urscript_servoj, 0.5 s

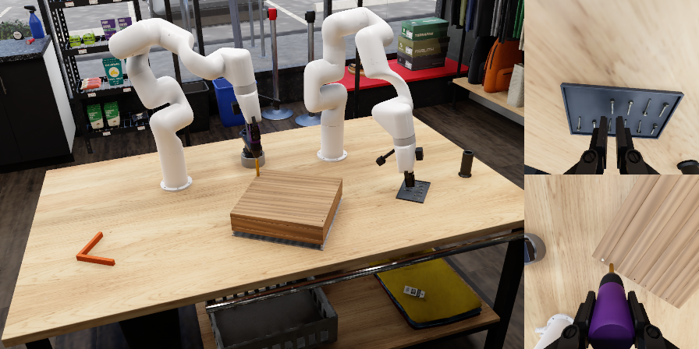R joints 39 -29 10 138 10 66 -44, 272 -47 269, 1 11 -99, 100 -3 1, 36. L joints -11 2 -10 152 -20 17 -129, 429 477 53, 12 16 -98, -81 59 0, 10. Camera 1753 -376 946, -85 20 -49, 26 96 -6
servoj([0.6734, -0.5073, 0.1822, 2.4117, 0.1694, 1.1470, -0.7627]) # right
rq_move(151) # right
servoj([-0.1993, 0.0409, -0.1790, 2.6471, -0.3544, 0.2966, -2.2457]) # left
rq_move(227) # left

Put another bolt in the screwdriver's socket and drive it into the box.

servoj([0.6709, -0.5036, 0.1852, 2.4247, 0.1699, 1.1346, -0.7551]) # right
rq_move(255) # right
servoj([-0.1998, 0.0932, -0.1865, 2.6428, -0.3815, 0.2499, -2.2119]) # left
